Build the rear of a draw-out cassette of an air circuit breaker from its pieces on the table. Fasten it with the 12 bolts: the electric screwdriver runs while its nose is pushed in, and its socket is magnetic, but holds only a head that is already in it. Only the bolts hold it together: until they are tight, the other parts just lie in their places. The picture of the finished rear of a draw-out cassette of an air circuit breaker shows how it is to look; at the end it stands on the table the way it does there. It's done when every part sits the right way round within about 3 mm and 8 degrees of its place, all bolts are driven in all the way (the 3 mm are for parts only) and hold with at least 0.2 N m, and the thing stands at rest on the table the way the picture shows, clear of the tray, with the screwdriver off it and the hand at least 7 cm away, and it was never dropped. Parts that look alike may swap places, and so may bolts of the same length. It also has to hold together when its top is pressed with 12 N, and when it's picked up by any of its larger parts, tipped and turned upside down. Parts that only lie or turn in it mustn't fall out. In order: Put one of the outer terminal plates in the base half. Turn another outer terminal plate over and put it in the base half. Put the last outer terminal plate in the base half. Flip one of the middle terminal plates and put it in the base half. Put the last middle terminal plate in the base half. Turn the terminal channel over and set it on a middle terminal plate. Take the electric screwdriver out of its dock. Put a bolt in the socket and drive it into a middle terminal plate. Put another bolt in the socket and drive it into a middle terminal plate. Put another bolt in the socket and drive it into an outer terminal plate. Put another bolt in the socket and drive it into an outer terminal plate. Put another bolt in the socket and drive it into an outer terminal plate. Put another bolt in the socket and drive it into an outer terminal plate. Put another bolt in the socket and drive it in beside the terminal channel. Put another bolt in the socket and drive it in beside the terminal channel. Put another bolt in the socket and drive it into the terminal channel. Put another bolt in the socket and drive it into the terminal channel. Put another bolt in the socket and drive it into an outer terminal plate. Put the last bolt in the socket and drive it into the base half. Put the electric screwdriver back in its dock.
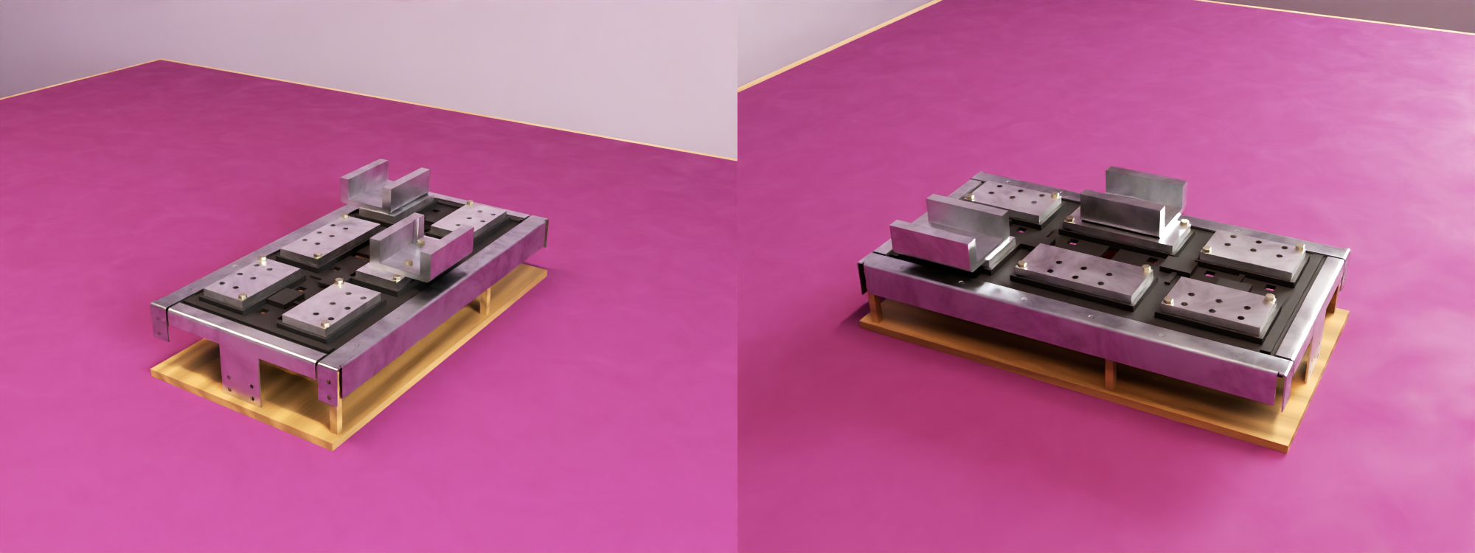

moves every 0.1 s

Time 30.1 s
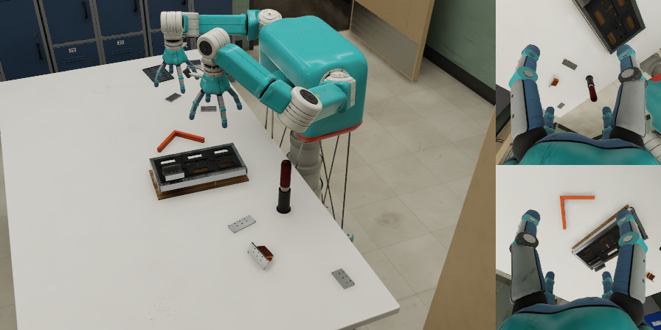C538 R439736678500600500537500407126t500427623i572500623m500572623r428500623e443712743 L477715594500600500462500593126t500573623i573500623m500427623r427500623e534693564

R501499500 L501499500
hold
hold
R501498501 L501498501
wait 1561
R501494500 L501494500
R501486500e501488500 L502487500e501488500
R502478500e502479501 L502478501e502479500
R502473501e502474501 L502472502e502473501
